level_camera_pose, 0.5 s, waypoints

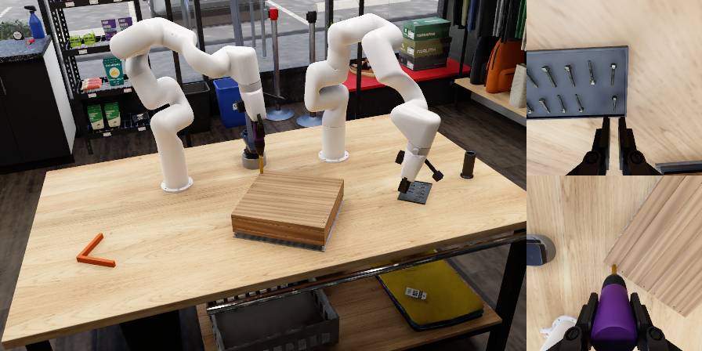R -59 676 1540, 10 99 3, 28 0 -96, 36. L 444 891 1467, -19 98 10, -48 0 -88, 9. Camera 946, -3 49 87, 100 6 0
R485669635510599503528500404036 L611723617481598510452500412009

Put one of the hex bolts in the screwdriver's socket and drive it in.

R485671635510599503528500404000 L611724617479598505452494413010
